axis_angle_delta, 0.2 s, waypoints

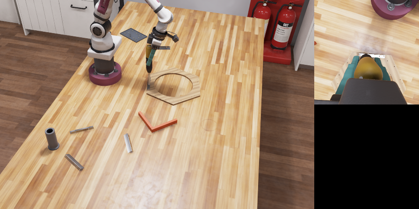R 247 -33 167, -28 -7 -96, -21 98 -1, 31. Camera 603 -1361 1107, -17 73 -66, 97 25 2

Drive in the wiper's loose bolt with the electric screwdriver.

position: -0.2 -0.4 -0.5; rotation: -0.87 -0.49 0.03 0.2; gripper: 2.1
